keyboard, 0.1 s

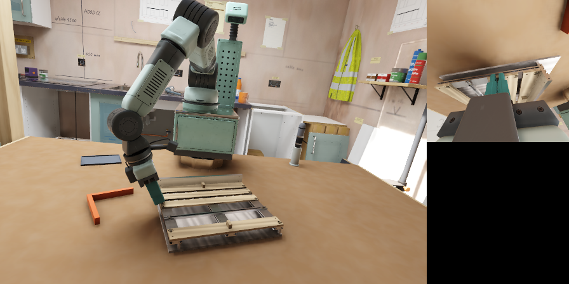R -115 348 609, 37 92 14, -34 0 94, 6. Camera 1160, 3 27 96, 99 -11 0

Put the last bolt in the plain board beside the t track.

> f1 x6
